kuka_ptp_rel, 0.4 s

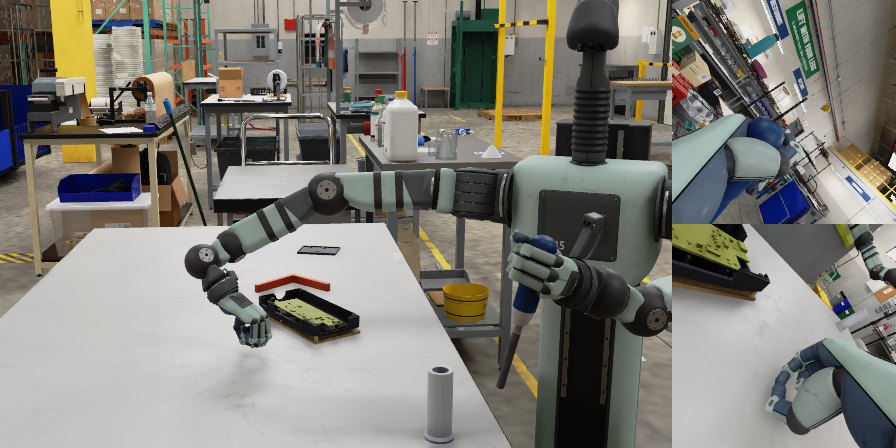R joints 104 68 9 42 -32 -91 -115, 359 -564 7, 0 9 -100, 4 100 9, 0, tips 15 32 90, 17 43 92, 6 37 57, -8 34 51. L joints 86 27 82 81 -35 26 -3, 691 9 355, 39 -83 40, -89 -45 -8, 0, tips 30 -53 87, 16 -30 66, 5 -27 63, -7 -23 60. Torso joints 625. Base. Camera 1615 261 589, -87 -45 -22, -45 89 -1

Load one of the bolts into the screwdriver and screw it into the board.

R: PTP_REL {A1 1.32, A2 0.02, A3 -1.13, A4 0.44, A5 -0.94, A6 -0.05, A7 1.05}
R: GRIP(0.5)
R: SET_middle({middle_x 0.0, middle_y 0.0, middle_z -1.0})
R: SET_ring({ring_x 0.0, ring_y 1.7, ring_z -2.3})
L: SET_ring({ring_x -1.5, ring_y -0.1, ring_z 0.1})
